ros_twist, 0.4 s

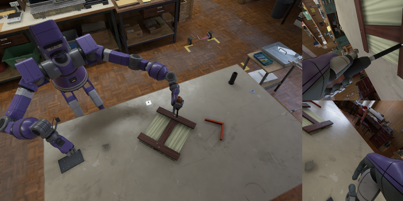R 554 -212 172, 0 -1 -100, 94 35 -1, 4, tips 18 33 107, 18 61 108, 6 43 74, -10 41 66. L 748 472 194, 90 27 -34, -25 96 10, 0, tips 65 -96 78, 21 -30 73, 5 -26 65, -11 -24 59. Base. Camera 1162 -44 1119, -51 33 -79, 60 80 -5

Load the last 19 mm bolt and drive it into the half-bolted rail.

right_twist: {linear: {x: 0.000, y: 0.000, z: 0.000}, angular: {x: 0.00, y: 0.00, z: 0.00}}
right_gripper: {position: 0.004}
right_thumb: {thumb_x: 0.000, thumb_y: 0.000, thumb_z: 0.000}
right_index: {index_x: 0.000, index_y: 0.000, index_z: 0.000}
right_middle: {middle_x: 0.000, middle_y: 0.000, middle_z: 0.000}
right_ring: {ring_x: 0.000, ring_y: 0.000, ring_z: 0.000}
left_twist: {linear: {x: -0.002, y: -0.002, z: 0.000}, angular: {x: 0.00, y: 0.00, z: 0.00}}
left_gripper: {position: 0.000}
left_thumb: {thumb_x: 0.000, thumb_y: 0.000, thumb_z: 0.000}
left_index: {index_x: 0.000, index_y: 0.000, index_z: 0.000}
left_middle: {middle_x: 0.000, middle_y: 0.000, middle_z: 0.000}
left_ring: {ring_x: 0.000, ring_y: 0.000, ring_z: 0.000}
cmd_vel: {linear: {x: 0.000, y: 0.000}, angular: {z: 0.000}}
